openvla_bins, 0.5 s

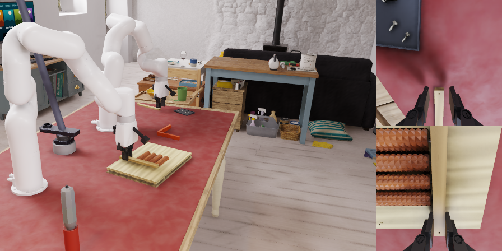R -260 118 1513, -3 94 35, -45 30 -84, 19. L -173 -139 2248, -4 94 35, -55 27 -79, 36. Camera 713, 4 -94 -35

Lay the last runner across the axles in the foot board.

129 132 133 128 128 128 28 127 142 134 128 128 128 28
